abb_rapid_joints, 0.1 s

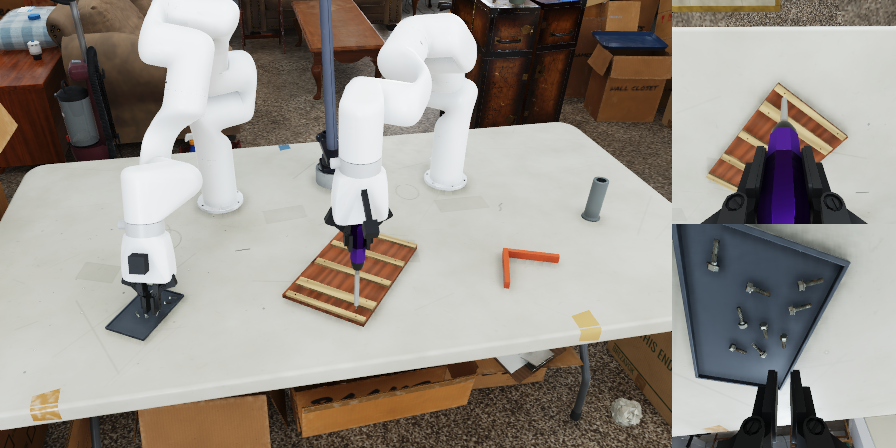R joints 25 17 -38 139 41 14 146, 515 -477 55, 28 -8 -96, 26 96 0, 10. L joints 43 44 -14 56 10 82 31, 596 -58 220, -1 0 -100, 0 -100 0, 27. Camera 1471 -266 861, -81 15 -56, 18 98 0
T_ROB_R: MoveAbsJ [25.0,17.0,-38.2,139.0,41.3,13.7,145.7], vmax, fine, tool0;
T_ROB_R: g_MoveTo 10.0;
T_ROB_L: MoveAbsJ [43.4,43.8,-14.2,55.8,10.0,82.1,31.3], vmax, fine, tool0;
T_ROB_L: g_MoveTo 27.3;

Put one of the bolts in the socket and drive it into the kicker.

T_ROB_R: MoveAbsJ [24.4,17.3,-37.4,139.1,42.6,13.1,145.2], vmax, fine, tool0;
T_ROB_L: MoveAbsJ [43.4,43.9,-14.2,55.7,10.0,82.3,31.3], vmax, fine, tool0;
T_ROB_L: g_MoveTo 1.5;
